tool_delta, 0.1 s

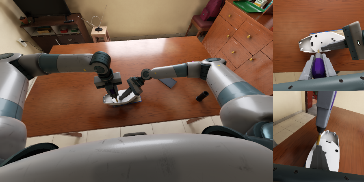R -114 646 315, -71 60 -37, -47 -1 88, 0. L -142 544 297, 1 100 -1, 97 -1 23, 29. Base. Camera 706, 0 86 50, 100 0 0

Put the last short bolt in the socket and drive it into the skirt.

R490498508501497501500 L499499504500500500471 B500500500
